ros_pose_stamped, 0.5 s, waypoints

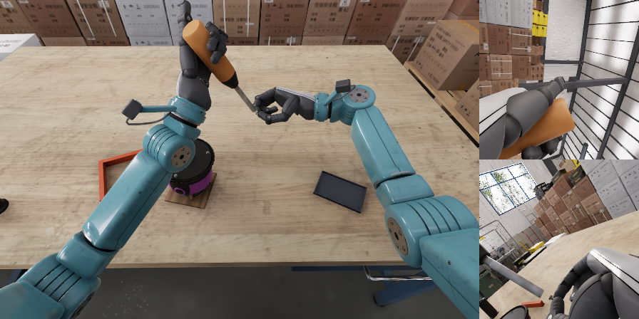R 611 -35 153, -46 86 -22, 88 47 0, 0, tips 17 39 106, 19 52 108, 7 44 68. L 563 16 369, -2 -66 76, -99 -9 -10, 0, tips 65 -96 78, 20 -28 80, 4 -26 67. Base. Head 0 50. Camera 186 0 501, 64 0 -77, 0 -100 0
right_pose: {position: {x: 0.6106, y: -0.0354, z: 0.1529}, orientation: {x: -0.402, y: -0.671, z: -0.320, w: 0.535}}
right_gripper: {position: 0.0000}
right_thumb: {thumb_x: 0.0174, thumb_y: 0.0391, thumb_z: 0.1060}
right_index: {index_x: 0.0191, index_y: 0.0516, index_z: 0.1079}
right_middle: {middle_x: 0.0068, middle_y: 0.0438, middle_z: 0.0685}
left_pose: {position: {x: 0.5629, y: 0.0156, z: 0.3685}, orientation: {x: 0.224, y: -0.269, z: 0.702, w: 0.620}}
left_gripper: {position: 0.0000}
left_thumb: {thumb_x: 0.0652, thumb_y: -0.0964, thumb_z: 0.0777}
left_index: {index_x: 0.0202, index_y: -0.0277, index_z: 0.0796}
left_middle: {middle_x: 0.0043, middle_y: -0.0261, middle_z: 0.0668}
base: {forward: 0.0000, left: 0.0000, turn_left: 0.000}
head: {pan: 0.001, tilt: 0.871}

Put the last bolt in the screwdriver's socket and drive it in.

right_pose: {position: {x: 0.6078, y: -0.0320, z: 0.1578}, orientation: {x: -0.402, y: -0.671, z: -0.320, w: 0.534}}
right_thumb: {thumb_x: 0.0183, thumb_y: 0.0521, thumb_z: 0.0980}
right_index: {index_x: 0.0211, index_y: 0.0407, index_z: 0.1008}
right_middle: {middle_x: 0.0069, middle_y: 0.0443, middle_z: 0.0636}
left_pose: {position: {x: 0.5626, y: 0.0153, z: 0.3696}, orientation: {x: 0.224, y: -0.270, z: 0.702, w: 0.620}}
left_thumb: {thumb_x: 0.0648, thumb_y: -0.0958, thumb_z: 0.0795}
left_index: {index_x: 0.0214, index_y: -0.0292, index_z: 0.0693}
left_middle: {middle_x: 0.0047, middle_y: -0.0306, middle_z: 0.0596}
